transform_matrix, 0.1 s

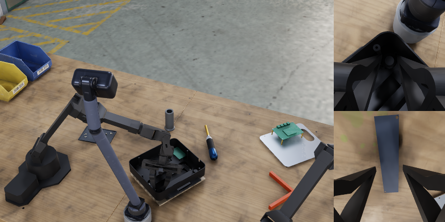R 549 -720 40, 0 1 -100, -29 96 1, 49. L 118 -30 53, -52 -9 -85, -26 96 6, 27. Camera -810 -521 1282, 70 34 -63, 42 -91 -2
right matrix: -0.959 -0.285 0.001 0.549 -0.285 0.958 0.006 -0.720 -0.003 0.005 -1.000 0.040; gripper: 0.049
left matrix: -0.815 -0.261 -0.517 0.118 -0.254 0.963 -0.086 -0.030 0.520 0.062 -0.852 0.053; gripper: 0.027

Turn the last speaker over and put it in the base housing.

right matrix: -0.958 -0.285 0.001 0.549 -0.285 0.958 0.006 -0.720 -0.003 0.005 -1.000 0.040
left matrix: -0.818 -0.261 -0.512 0.119 -0.245 0.964 -0.099 -0.032 0.520 0.045 -0.853 0.051; gripper: 0.024
